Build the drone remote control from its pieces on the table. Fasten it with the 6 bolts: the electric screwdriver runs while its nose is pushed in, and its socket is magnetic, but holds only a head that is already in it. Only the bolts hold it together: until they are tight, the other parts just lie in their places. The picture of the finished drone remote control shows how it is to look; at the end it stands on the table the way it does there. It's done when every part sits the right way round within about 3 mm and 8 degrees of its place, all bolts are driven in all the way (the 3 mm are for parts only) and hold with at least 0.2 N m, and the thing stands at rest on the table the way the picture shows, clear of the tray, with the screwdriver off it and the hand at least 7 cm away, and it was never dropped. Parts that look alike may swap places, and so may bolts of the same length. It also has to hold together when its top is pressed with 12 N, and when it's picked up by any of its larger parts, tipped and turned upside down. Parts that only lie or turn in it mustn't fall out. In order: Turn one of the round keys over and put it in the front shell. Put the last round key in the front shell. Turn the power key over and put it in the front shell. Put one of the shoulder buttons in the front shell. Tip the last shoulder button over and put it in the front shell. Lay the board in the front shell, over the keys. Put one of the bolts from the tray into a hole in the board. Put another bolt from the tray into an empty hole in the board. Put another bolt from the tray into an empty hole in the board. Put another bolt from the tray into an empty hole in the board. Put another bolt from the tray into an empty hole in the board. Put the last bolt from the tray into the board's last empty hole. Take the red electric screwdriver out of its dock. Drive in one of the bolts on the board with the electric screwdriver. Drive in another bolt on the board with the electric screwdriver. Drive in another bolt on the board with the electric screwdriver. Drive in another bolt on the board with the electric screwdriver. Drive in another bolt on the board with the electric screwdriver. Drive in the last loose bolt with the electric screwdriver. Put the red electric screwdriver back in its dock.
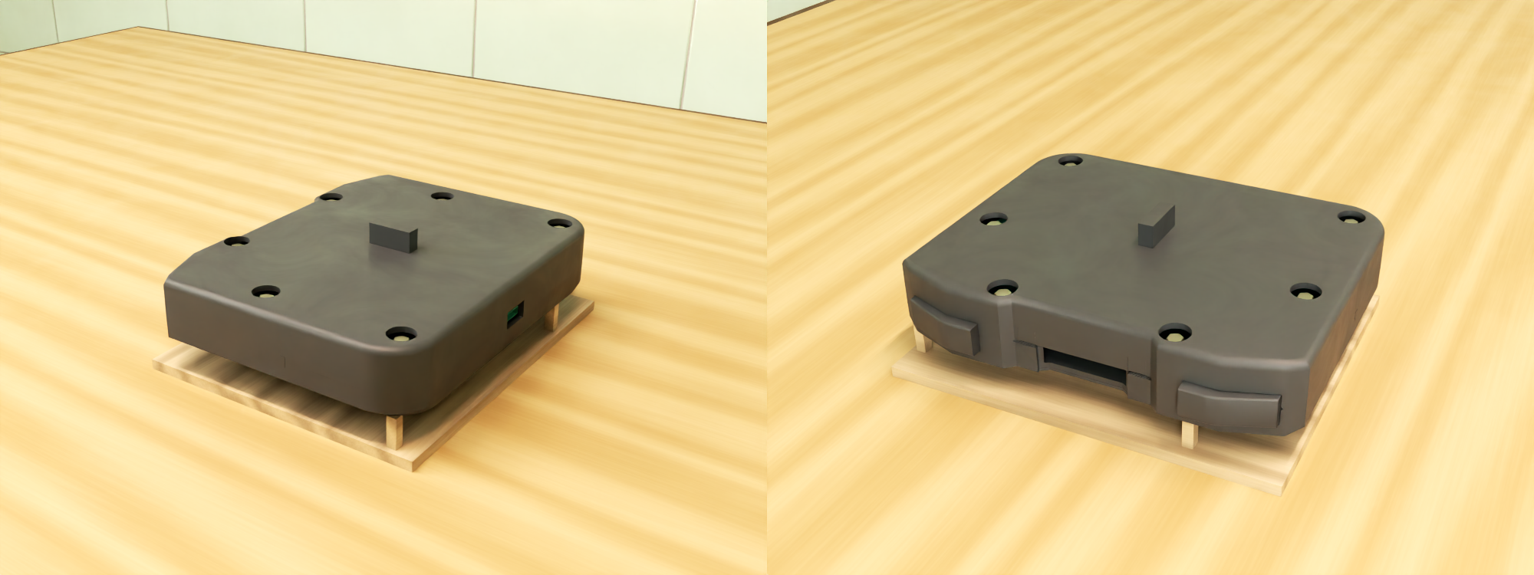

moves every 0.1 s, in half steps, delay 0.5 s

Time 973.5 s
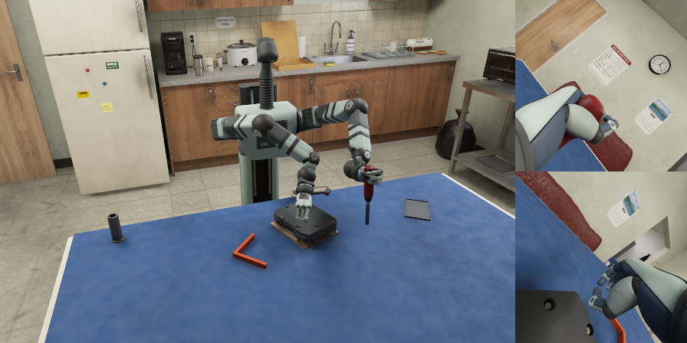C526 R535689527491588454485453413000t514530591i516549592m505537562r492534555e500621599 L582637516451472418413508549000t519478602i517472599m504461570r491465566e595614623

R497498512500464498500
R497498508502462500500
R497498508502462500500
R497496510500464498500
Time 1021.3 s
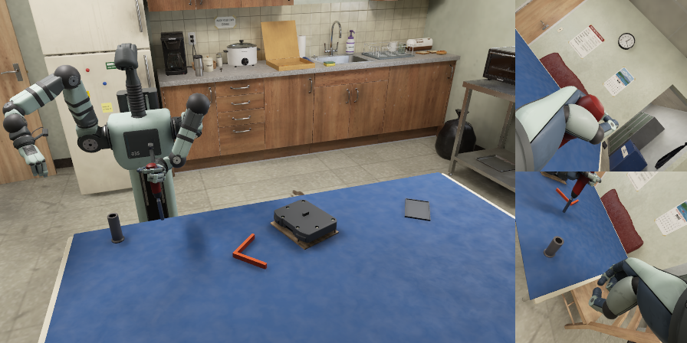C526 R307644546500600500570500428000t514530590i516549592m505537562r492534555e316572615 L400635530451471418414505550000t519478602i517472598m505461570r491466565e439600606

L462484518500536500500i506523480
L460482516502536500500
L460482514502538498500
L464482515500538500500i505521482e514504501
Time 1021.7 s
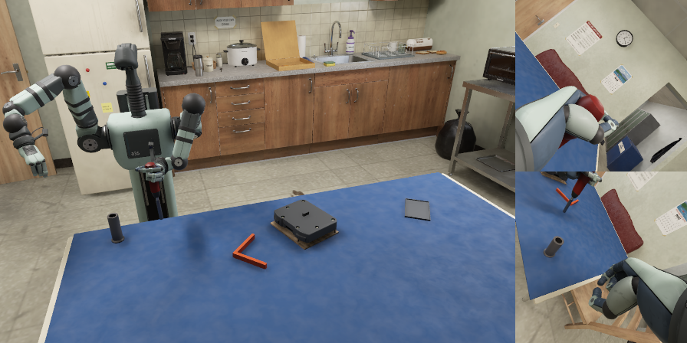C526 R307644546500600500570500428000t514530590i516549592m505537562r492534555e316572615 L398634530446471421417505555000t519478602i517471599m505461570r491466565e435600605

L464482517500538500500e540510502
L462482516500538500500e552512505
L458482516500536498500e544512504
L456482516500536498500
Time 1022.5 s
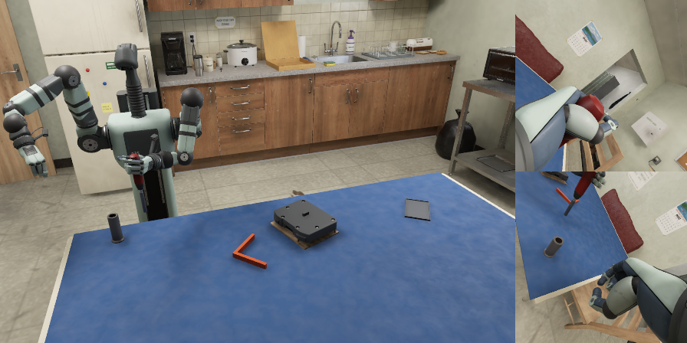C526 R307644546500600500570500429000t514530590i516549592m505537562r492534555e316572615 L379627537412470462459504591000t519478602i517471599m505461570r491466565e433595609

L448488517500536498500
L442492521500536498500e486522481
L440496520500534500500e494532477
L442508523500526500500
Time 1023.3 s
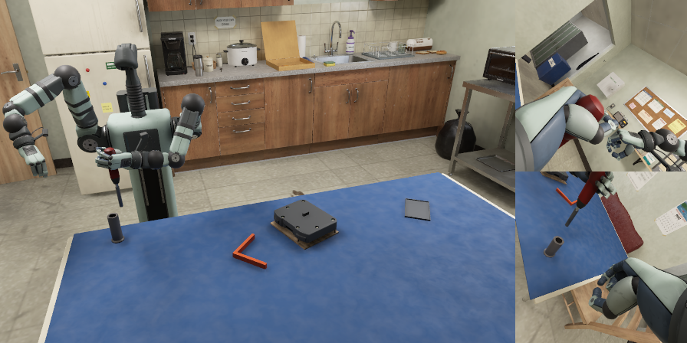C526 R307644546500600500570500428000t514530590i516549592m505537562r492534555e316572615 L356622546406471515515505599000t519478602i517472599m505461570r491466565e434600605

hold
hold
Li505521482
hold
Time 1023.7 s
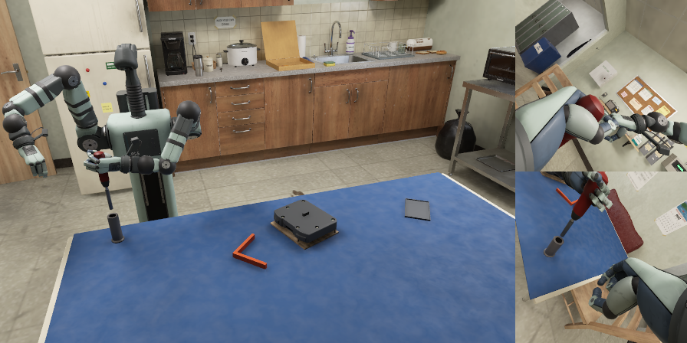C526 R307644546500600500570500428000t514530590i516549592m505537562r492534555e316572615 L347627549408471526525504597000t519478602i517472599m505461570r491466565e430606601

hold
hold
hold
hold
hold
hold
hold
hold
hold
hold
hold
Li505521482
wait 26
Li505521483
hold
Li505521482
Li506523480
hold
hold
Li505521482
hold
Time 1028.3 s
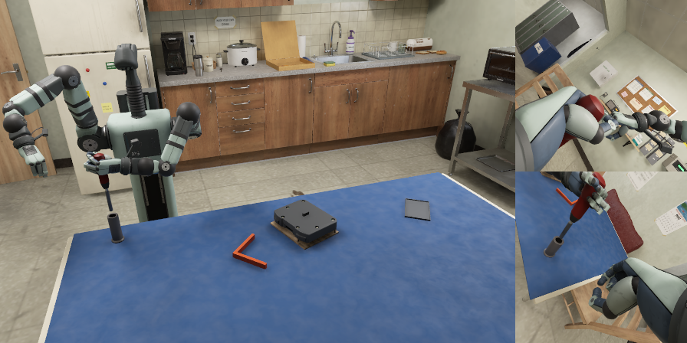C526 R307644546500600500570500428000t514530590i516549592m505537562r492534555e316572615 L347628550408471525525504597000t519478602i517471599m505461570r491466565e430607600

hold
hold
hold
hold
hold
hold
Li505521482
hold
hold
hold
hold
hold
hold
hold
hold
hold
hold
Li505521482
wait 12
Li505521482
hold
hold
hold
L502500502
L504506502498500500500
L504510502e509518493
L504510500
L504508500
L502508502e507514493
L500508504
L502508502
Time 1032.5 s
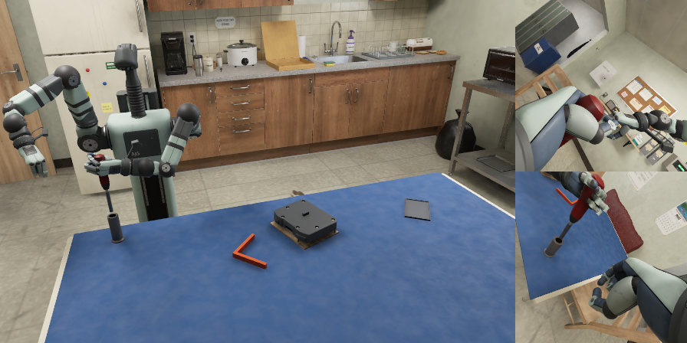C526 R307644546500600500570500428000t514530590i516549592m505537562r492534555e316572615 L347629549408471525525505597000t519478602i517471599m505461570r491466565e430608599

L502508502
L502508502
L502508502
L502508504
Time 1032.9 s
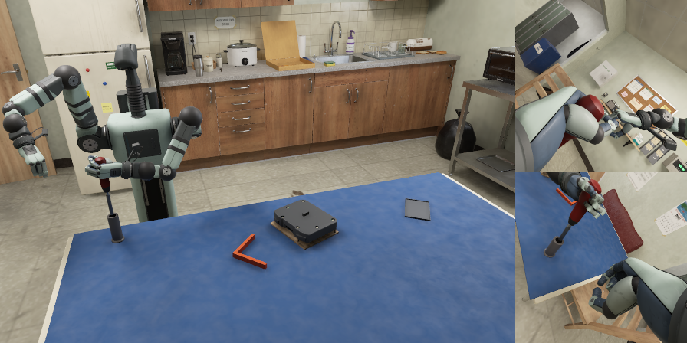C526 R307643546500600500570500429000t514530590i516549592m505537562r492534555e316572615 L347632549408471525525505597000t519478602i517472599m505461570r491466565e432611598

L502508504
L502508504
L502504504
hold
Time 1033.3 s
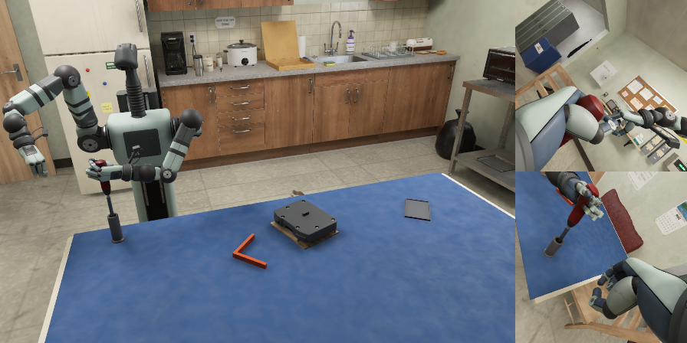C526 R307644546500600500570500428000t514530590i516549592m505537562r492534555e316572615 L347634549408471526525505597000t519478602i517472599m505461570r491466565e432613597

hold
hold
hold
hold
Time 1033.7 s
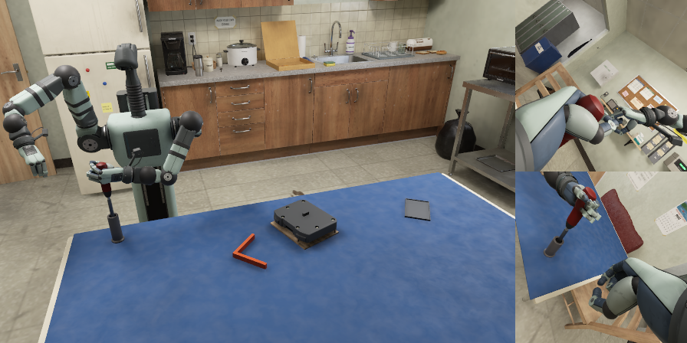C526 R307644546500600500570500428000t514530590i516549592m505537562r492534555e316572615 L347636549408471525525505597000t519478602i517472599m505461570r491466565e432614596

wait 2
L500504502
L500518502
L502534504i505521483e507538489
L502544502e515552487
L502550502i505521482
L500550504i506523480
L498544504
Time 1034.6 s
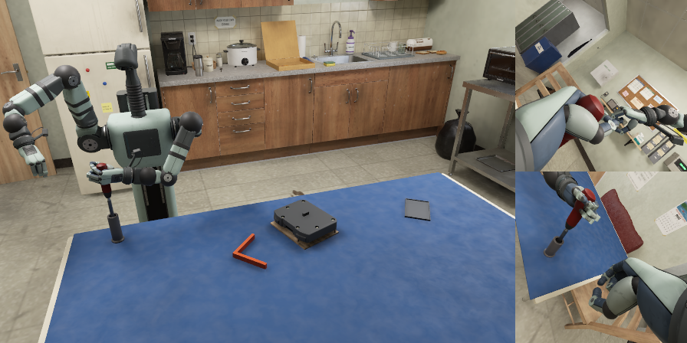C526 R307644546500600500570500428000t514530590i516549592m505537562r492534555e316572615 L347637549408471526525505597000t519478602i517472598m505461570r491466565e432615596

L500532504
L502520504i505521482
hold
hold
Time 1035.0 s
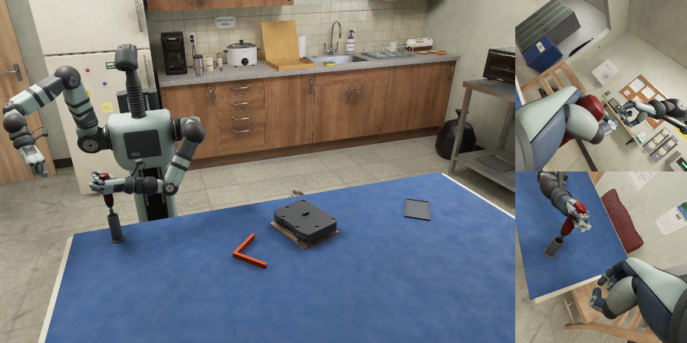C526 R307644546500600500570500428000t514530590i516549592m505537562r492534555e316572615 L347648549408471525525505597000t519478602i517471599m505461570r491466565e434624594

hold
hold
hold
hold
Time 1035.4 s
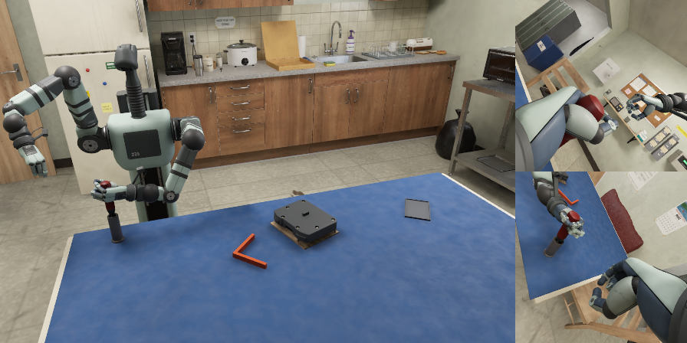C526 R307644546500600500570500428000t514530590i516549592m505537562r492534555e316572615 L347655549408471526525505597000t519478602i517471599m505461570r491466565e433631592

hold
L502500504i505521482
L502504504
L502508504
L502508504
L502510504e508518499
L502510504
L502508504
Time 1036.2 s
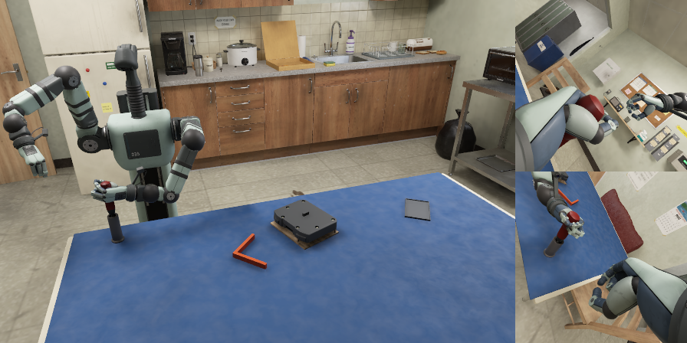C526 R307644546500600500570500428000t514530590i516549592m505537562r492534555e316572615 L347655549408471526525505597000t519478602i517471599m505461570r491466565e433631592

L500510504e506518499
L502494504i505521482e500500500
hold
L500494504500500500500
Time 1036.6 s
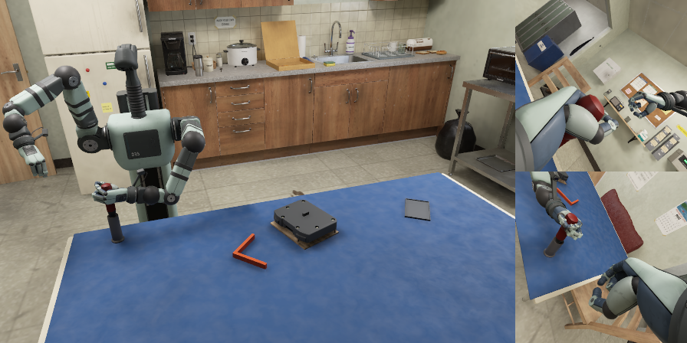C526 R307644546500600500570500429000t514530590i516549592m505537562r492534555e316572615 L347657549408471526525505597000t519478602i517472599m505461570r491466565e433634592

hold
hold
hold
hold
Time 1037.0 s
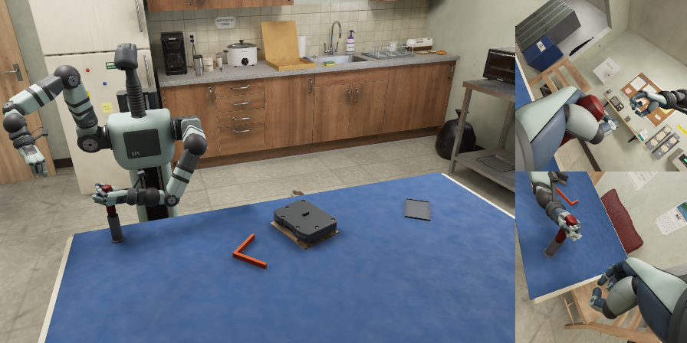C526 R307644546500600500570500428000t514530590i516549592m505537562r492534555e316572615 L347658549408471526525506597000t519478602i517472599m505461570r491466565e434635592

hold
L502498504t498483496i505519484m501502494r501501493
Lt498487498i502509494m500503496r501501494
Lt496501504i498488506m500499511r500502502
Lt495516504i497462509m499481528r499492524
Lt494529501i500452506m498461533r497463538
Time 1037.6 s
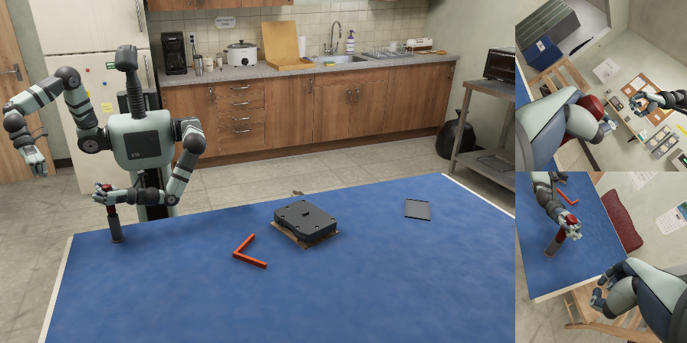C526 R307644546500600500570500428000t514530590i516549592m505537562r492534555e316573616 L347658549408471526526506597000t519478602i517472599m505461570r491466565e434635592

Li500458500m499452524r498447532
Lt498516498i504475498r499452514
Lt499510497i503486497
Lt500506498m500494499r501490498
Lt500505498
Lr500498500
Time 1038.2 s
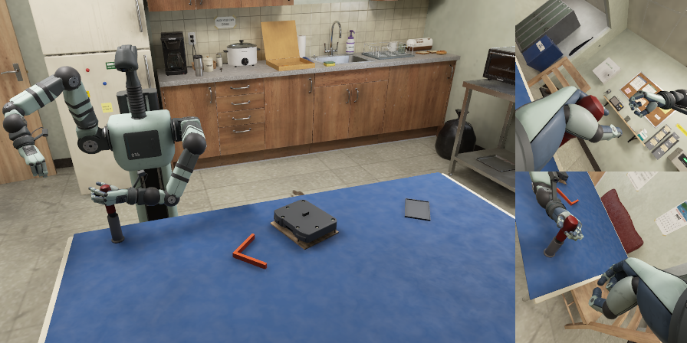C526 R307644546500600500570500428000t514530590i516549592m505537562r492534555e316573615 L347658549408471526526506596037t515493606i514440608m503447596r490459588e434635592

Lt500501500m500499500
L506498503t500499500
L518498498t500498501
L535496493t500497501
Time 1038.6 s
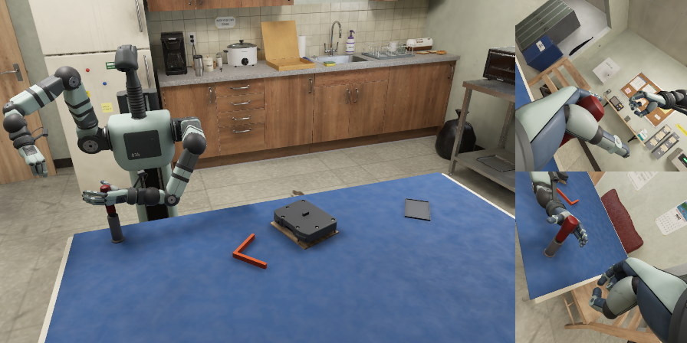C526 R307644546500600500570500428000t514530590i516549592m505537562r492534555e316573615 L347658549408471526526506596081t513512603i517413605m503412606r489412602e434635592

L551496487t500497501e541510510
L560496482
L564500482e547518515
L560500486
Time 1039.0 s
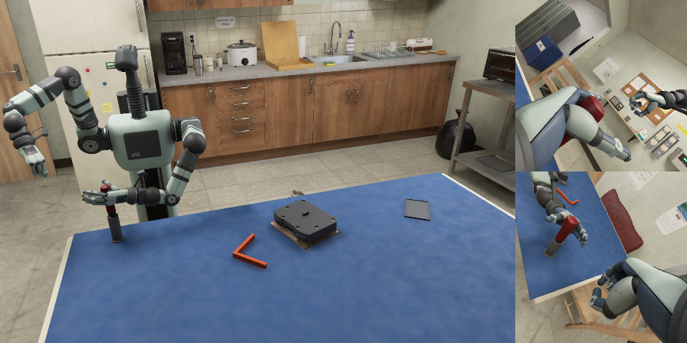C526 R307644546500600500570500428000t514530590i516549592m505537562r492534555e316573616 L348658549408471526526505596081t512515602i518413605m503410605r489410602e434635592

L560498486e539516516
Re500498496 L553500487
L543500490
L527498495
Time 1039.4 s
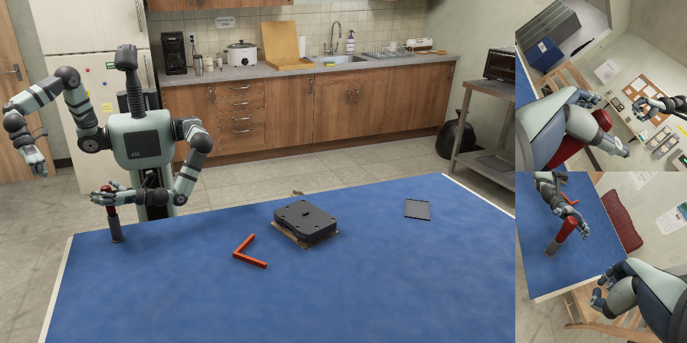C526 R307644546500600500570500429000t514530590i516549592m505537562r492534555e316573615 L358657546408471526525505597081t513511603i518413605m503410605r489410602e441636594

L512500499
hold
hold
hold
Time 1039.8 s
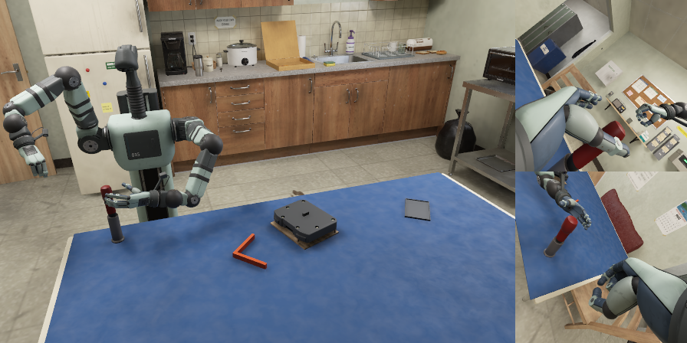C526 R307644546500600500570500428000t514530590i516549592m505537562r492534555e316573615 L370658542408471526525505597081t513511603i518413605m503410605r489410602e450639597

hold
hold
hold
hold
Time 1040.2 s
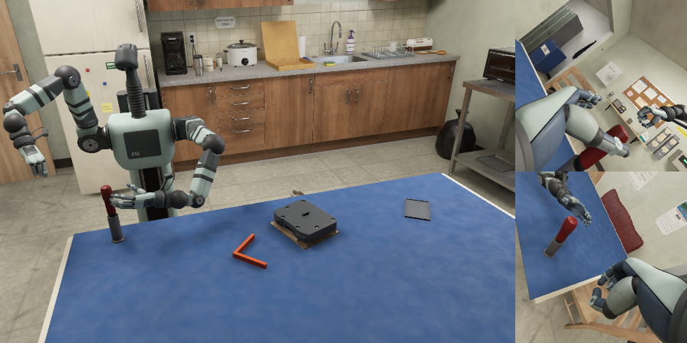C526 R307644546500600500570500429000t514530590i516549592m505537562r492534555e316572615 L374658541408471526526505597081t513511603i518413605m503410605r489410602e451639598

hold
hold
hold
hold
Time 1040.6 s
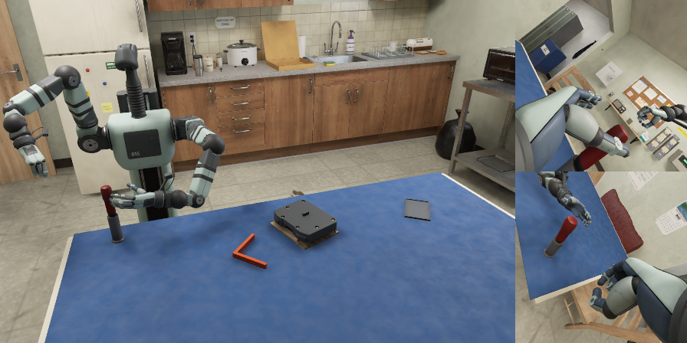C526 R307644546500600500570500428000t514530590i516549592m505537562r492534555e316572615 L374658541408471526525505597081t513511603i518413605m503410605r489410602e451639598

hold
hold
hold
hold
